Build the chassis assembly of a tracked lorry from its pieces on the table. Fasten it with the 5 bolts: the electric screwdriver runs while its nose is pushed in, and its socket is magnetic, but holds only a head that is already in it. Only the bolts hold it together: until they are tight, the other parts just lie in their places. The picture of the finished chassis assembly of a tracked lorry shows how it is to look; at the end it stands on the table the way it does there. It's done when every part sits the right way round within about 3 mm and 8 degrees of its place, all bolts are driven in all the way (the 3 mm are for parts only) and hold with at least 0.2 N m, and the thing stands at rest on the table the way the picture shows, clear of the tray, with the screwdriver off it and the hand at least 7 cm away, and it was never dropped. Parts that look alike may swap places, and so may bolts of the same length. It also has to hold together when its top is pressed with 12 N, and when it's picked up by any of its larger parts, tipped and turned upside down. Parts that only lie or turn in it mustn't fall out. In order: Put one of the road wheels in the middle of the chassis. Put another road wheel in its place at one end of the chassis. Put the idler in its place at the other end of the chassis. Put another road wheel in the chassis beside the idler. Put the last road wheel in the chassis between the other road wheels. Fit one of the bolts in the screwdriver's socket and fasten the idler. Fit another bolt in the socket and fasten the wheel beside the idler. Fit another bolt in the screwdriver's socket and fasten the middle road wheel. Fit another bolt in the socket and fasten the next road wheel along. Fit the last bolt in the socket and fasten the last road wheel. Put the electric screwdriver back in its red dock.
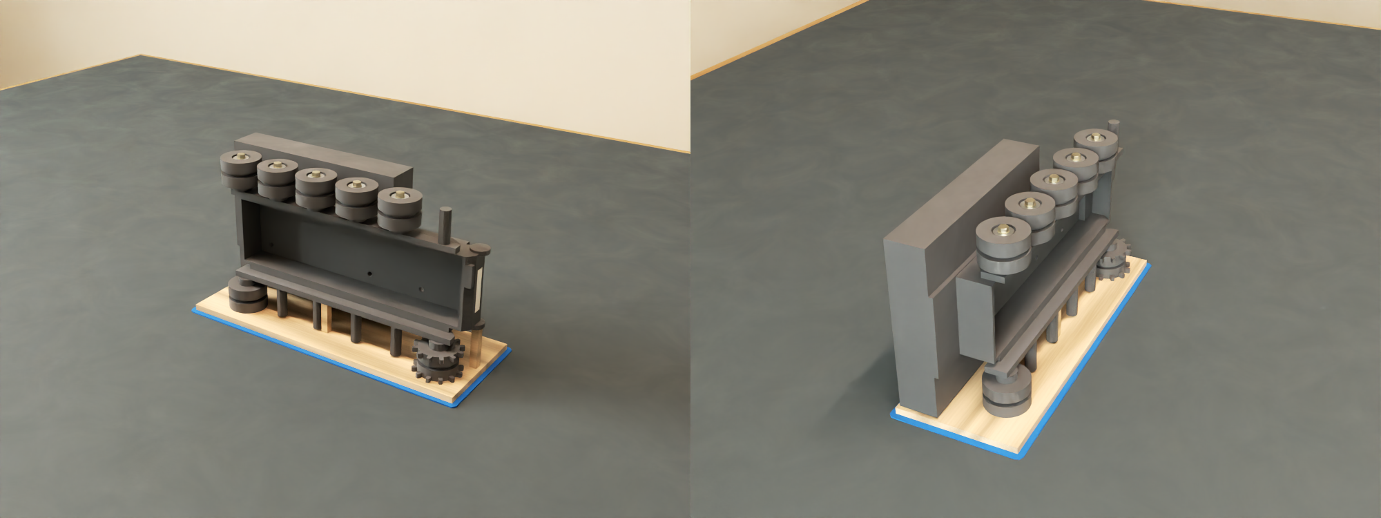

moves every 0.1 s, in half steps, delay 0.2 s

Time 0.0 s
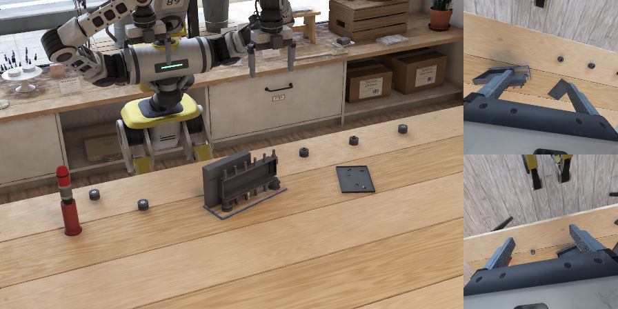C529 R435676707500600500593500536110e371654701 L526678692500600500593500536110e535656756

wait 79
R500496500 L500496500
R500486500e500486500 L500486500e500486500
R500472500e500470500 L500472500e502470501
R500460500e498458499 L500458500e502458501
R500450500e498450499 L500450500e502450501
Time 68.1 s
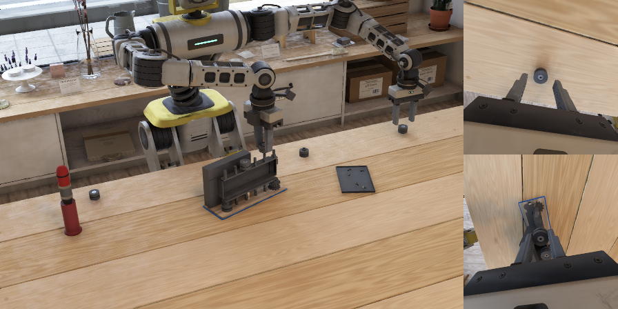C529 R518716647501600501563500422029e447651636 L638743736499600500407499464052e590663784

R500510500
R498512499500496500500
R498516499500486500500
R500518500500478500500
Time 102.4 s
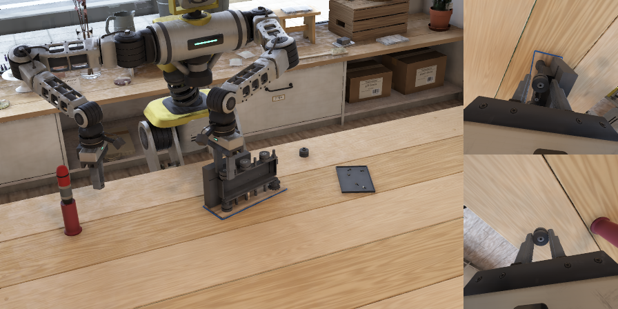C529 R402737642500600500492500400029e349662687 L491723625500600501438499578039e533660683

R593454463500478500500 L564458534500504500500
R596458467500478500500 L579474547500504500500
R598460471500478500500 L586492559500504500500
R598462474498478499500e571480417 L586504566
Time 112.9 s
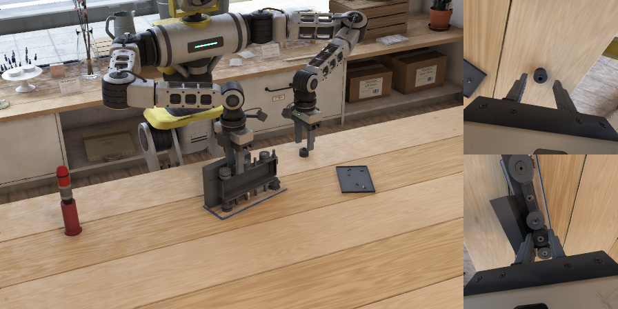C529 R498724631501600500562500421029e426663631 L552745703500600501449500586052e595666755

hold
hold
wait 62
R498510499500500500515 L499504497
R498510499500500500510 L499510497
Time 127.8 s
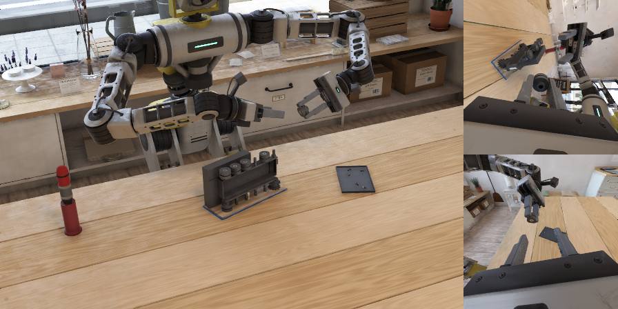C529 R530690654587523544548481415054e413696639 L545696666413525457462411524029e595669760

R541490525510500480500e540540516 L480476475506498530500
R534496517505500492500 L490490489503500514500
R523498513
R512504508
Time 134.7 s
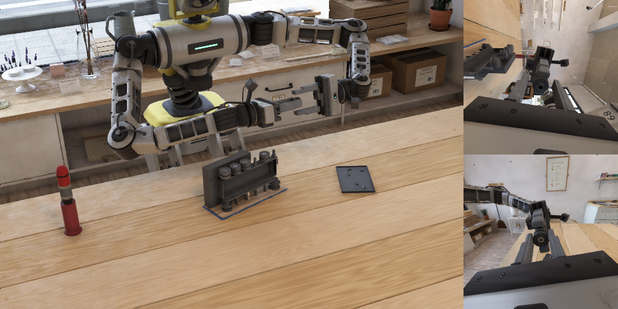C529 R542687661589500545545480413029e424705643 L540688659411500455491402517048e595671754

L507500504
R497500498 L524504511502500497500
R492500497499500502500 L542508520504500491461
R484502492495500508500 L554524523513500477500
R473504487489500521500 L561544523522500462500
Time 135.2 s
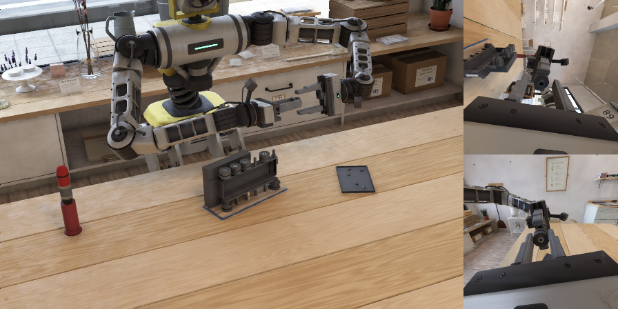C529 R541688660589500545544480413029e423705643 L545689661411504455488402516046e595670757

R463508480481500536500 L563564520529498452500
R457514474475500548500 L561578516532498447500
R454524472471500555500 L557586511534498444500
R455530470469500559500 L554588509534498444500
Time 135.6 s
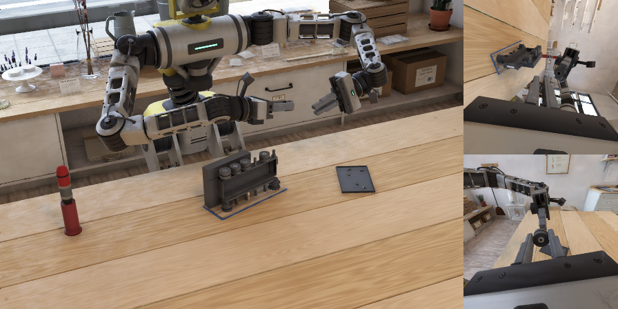C529 R534689656586527543549480415029e416689635 L558701666418540459457410497008e595666759

R455536470471500560500 L552588505533496443500
R455540470471500560500 L549590506533496443500
R456542472471500560500 L546592506532496440500e497476453
R459542471469500559500 L548592507532496440500
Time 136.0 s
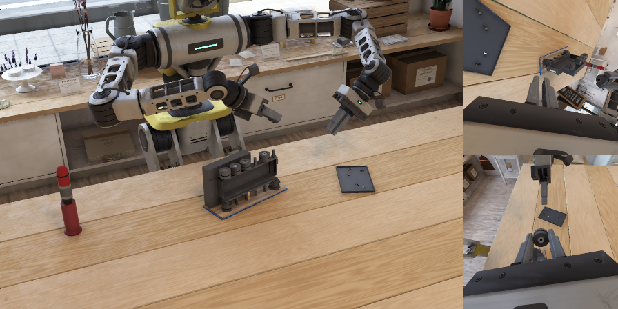C529 R524697650565569533557485419029e418671631 L569720668444578473425438476008e595662753

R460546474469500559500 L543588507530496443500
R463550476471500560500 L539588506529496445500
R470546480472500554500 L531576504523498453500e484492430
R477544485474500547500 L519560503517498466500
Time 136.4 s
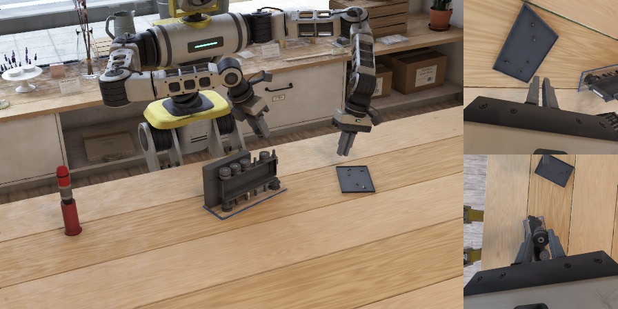C529 R516707644528595514561494421029e428659632 L578740669483598492408482464008e593659740

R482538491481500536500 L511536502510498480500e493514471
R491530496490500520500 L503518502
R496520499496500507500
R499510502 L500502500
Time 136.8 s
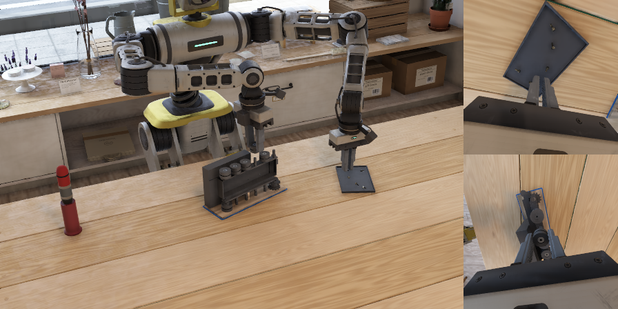C529 R512715642502600500562499422029e439655634 L581749670500600501407500463008e591660732

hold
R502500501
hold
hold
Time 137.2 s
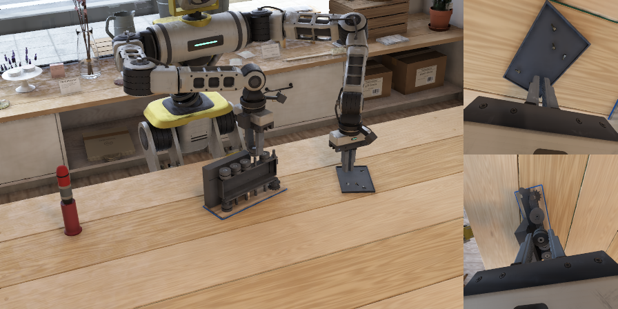C529 R512716642501600500562499422029e440656634 L581749670500600501407500463008e591661732

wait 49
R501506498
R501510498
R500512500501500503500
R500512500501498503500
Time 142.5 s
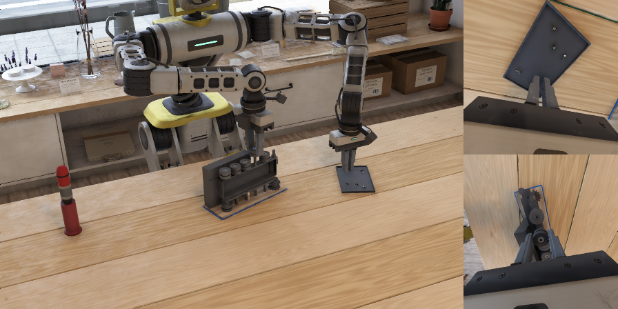C529 R512717642501600500562499422029e440656634 L581749670500600501407500463008e591661732

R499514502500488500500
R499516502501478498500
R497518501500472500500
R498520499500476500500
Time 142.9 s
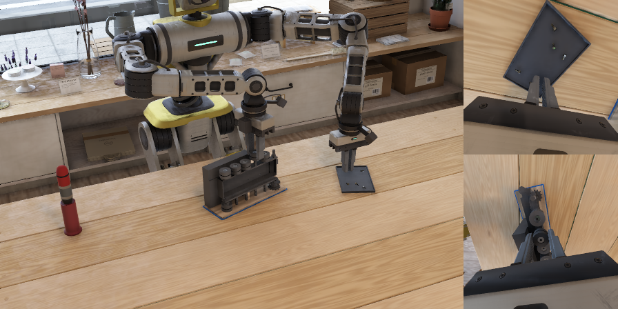C529 R512720642501600500567500425029e440657634 L581749670500600501407500463008e591661732

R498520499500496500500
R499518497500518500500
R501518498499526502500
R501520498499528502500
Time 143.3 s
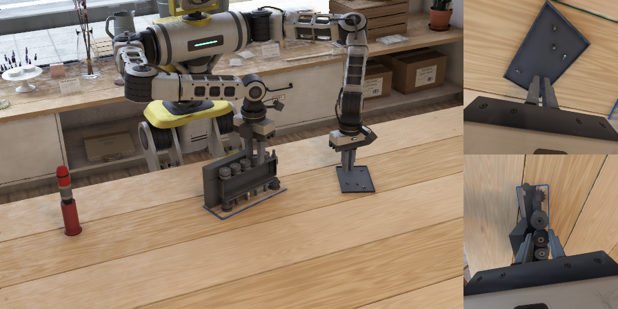C529 R512724642501600500571499430029e440660633 L581749670500600501407500463008e591661732

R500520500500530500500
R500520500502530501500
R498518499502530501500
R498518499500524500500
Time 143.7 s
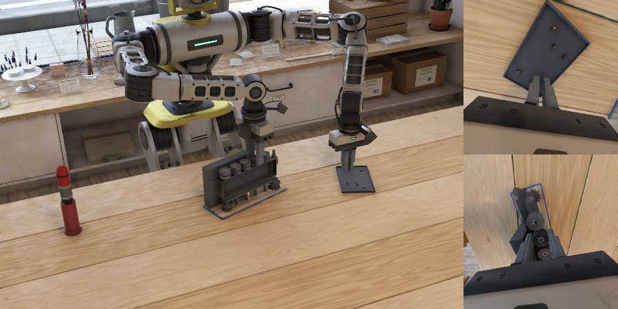C529 R512724642501600500556499417029e441660634 L581749670500600501407500463008e591661732

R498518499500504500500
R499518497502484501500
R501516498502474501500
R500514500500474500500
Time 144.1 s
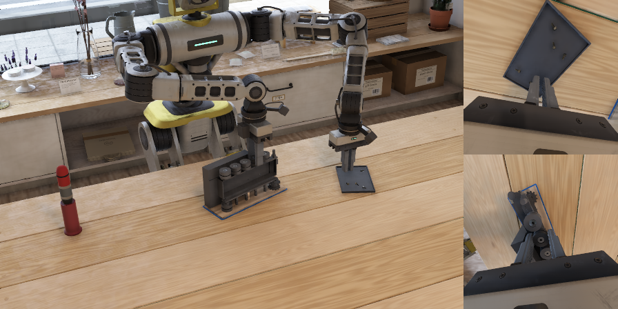C529 R512724642501600500552500415029e440660634 L581749670500600501407500463008e591661732

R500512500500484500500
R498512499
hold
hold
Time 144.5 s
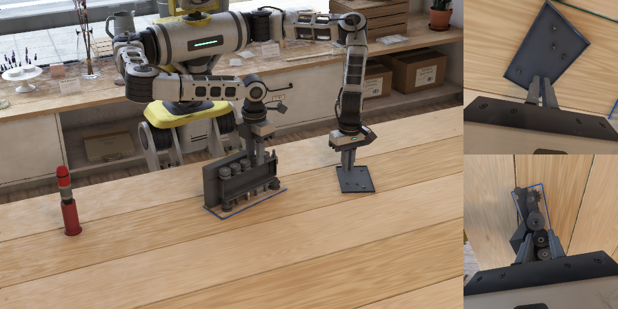C529 R512724642500600500562500421029e441660634 L581749670500600501407500463008e591661732

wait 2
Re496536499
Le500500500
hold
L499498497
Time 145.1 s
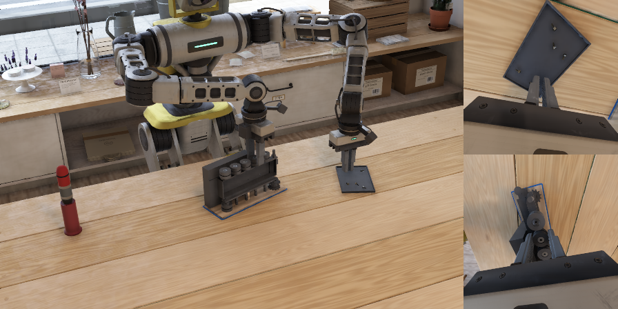C529 R512724642500600500562500422029e440664633 L581749670500600501407500463008e591661733

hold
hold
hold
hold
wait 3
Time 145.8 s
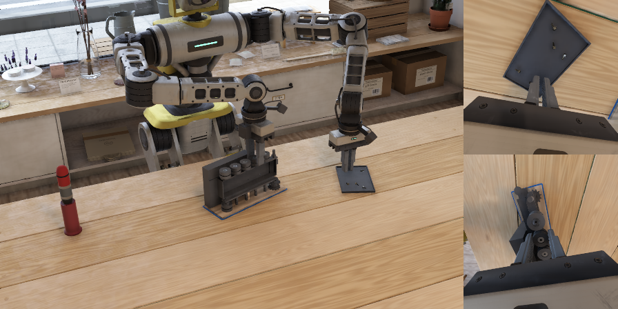C529 R512724642501600500562499422029e440663633 L581749670500600501407500463008e591661732

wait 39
R498512499500500500515
R498510499500500500510 L500500500500488500500
L499498502500474500500
R499500502 L499494504500450500500
R502490501 L501492506500426500500
R500478500 L501492506500410500500
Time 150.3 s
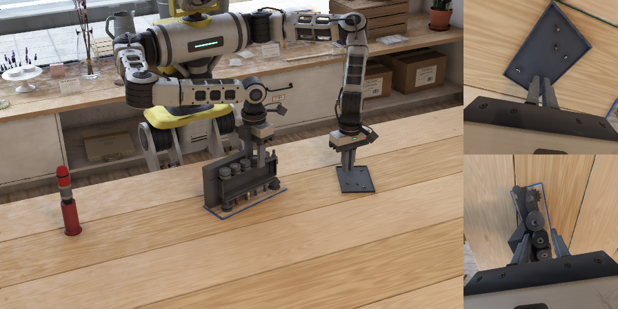C529 R512725642501600500562500422039e440664633 L581749670500600501413500450008e591660733

R497466501 L500492507500404500500
R483454496500506500500 L501492510500402500500e503490507
R466448490500514500515e467480493 L501494510500402500500
R443448482500522500500 L501500510500406500500
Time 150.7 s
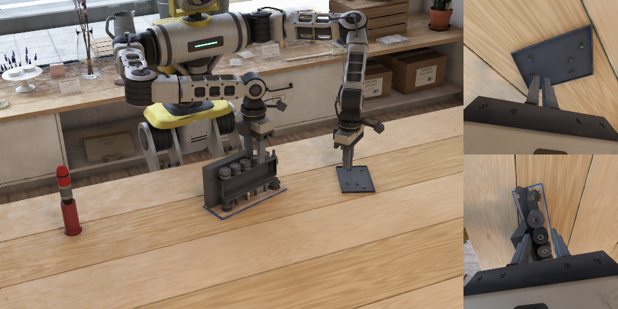C529 R511720642501600500562499421039e438659633 L581747671500600500462500407008e592659735

R418460475502528501500 L501508510500414500500
R404462471502530501500 L501508506500436500500
R400470470502532501500 L499514504500462500500e497500493
R400474470500532500500e401488509 L500512500500482500500
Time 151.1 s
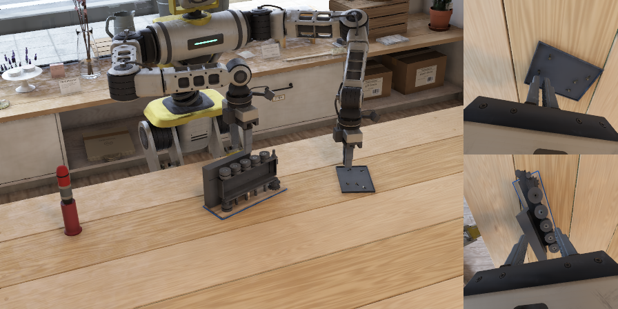C529 R497709638501600500547500412054e422656631 L581747673500600500527500404008e592659737

R400476470500532500500
R397476471502532501500 L500500500
R394482472501532503500
R395484470501532503500
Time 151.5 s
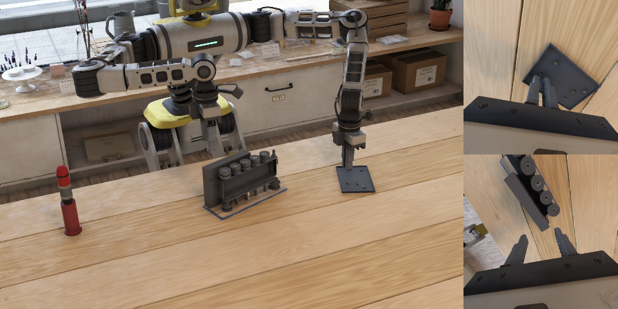C529 R475703631501600500525499403054e400655634 L581749673500600500539500408008e592659736

R397484471500532500500
R397486471500532500500
R397488471501530503500
R397488471501530503500
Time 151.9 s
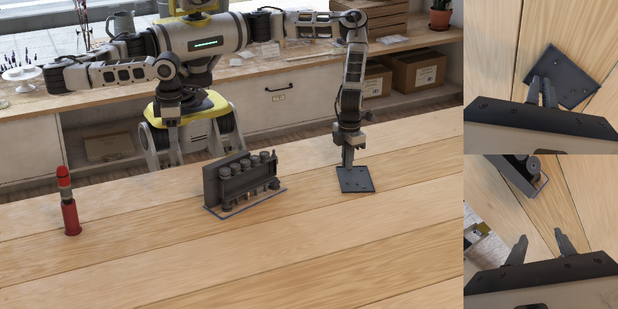C529 R453700625501600500501500400054e381656643 L581749674500600500538500408008e592659736

R397486471500532500500
R395488470500532500500
R395492470499532502500
R395494470501532503500
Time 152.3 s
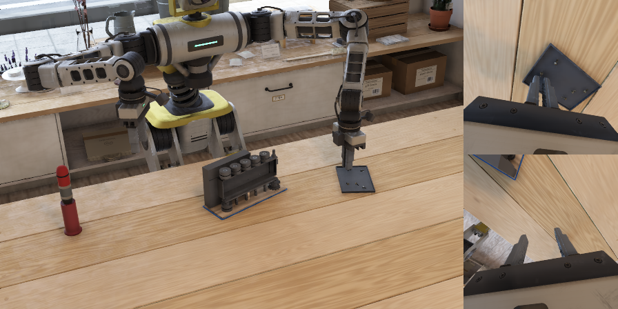C529 R431697619501600500478500402054e367658655 L581749674500600500538500408008e592659736

R395496470502532501500
R395500470500532500500
R397504471499532502500
R409512474499528502500
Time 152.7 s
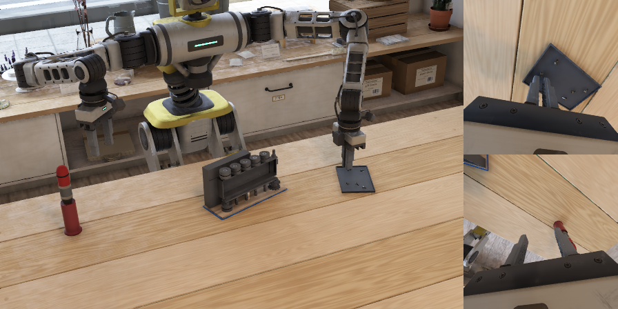C529 R408696612501600500455501411054e359660664 L581749674500600500538500408008e592659736

R424522477499524502500
R450524484499516502500
R476518494500508500500
R492510497
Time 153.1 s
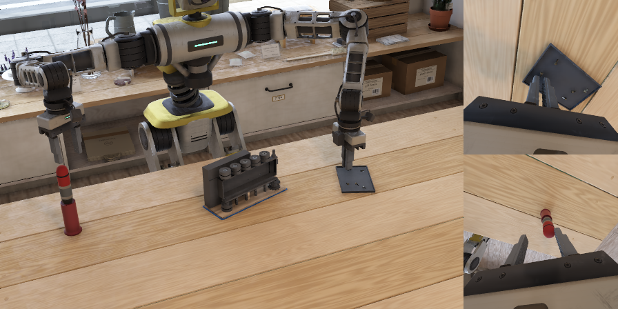C529 R391698608500600500440500420054e357661669 L581749674500600500538500408008e592659736

hold
hold
hold
hold
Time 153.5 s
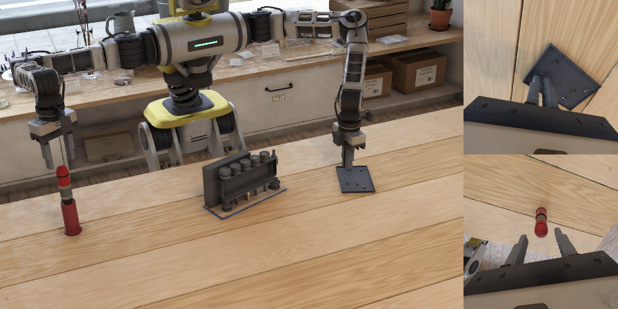C529 R388701607501600500437500422054e356661670 L581749674500600500538500408008e592659736

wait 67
L500502500
L498504499500504500500
L497508501
L497512501500504500500
L497514501502504501500
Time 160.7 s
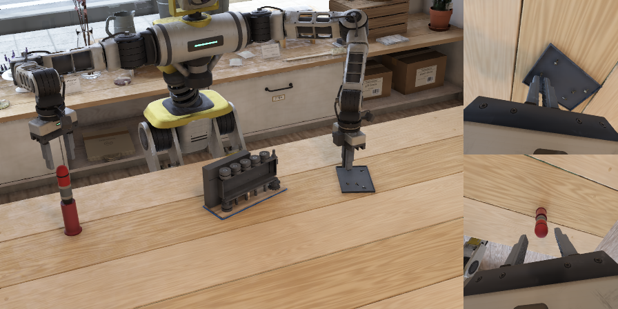C529 R388701607500600500437500422054e356661670 L581749674500600500537500407008e592659736

L497512501
L500508500
hold
hold
